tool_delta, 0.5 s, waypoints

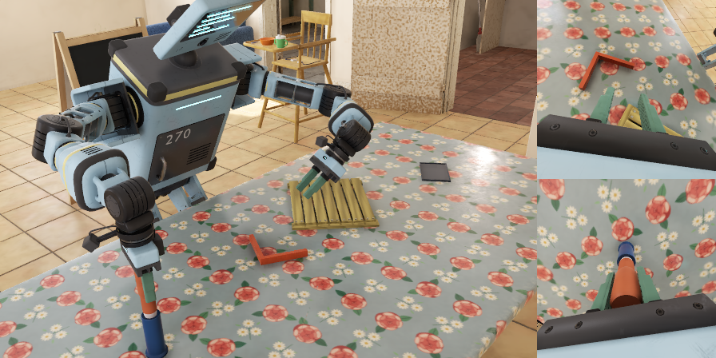R -272 647 868, 1 100 1, -50 0 87, 34. L 75 672 1339, -70 67 -25, -34 0 94, 40. Base. Camera 810, -2 43 90, 100 4 0

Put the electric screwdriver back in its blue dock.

R501501500500500500515 L500500500
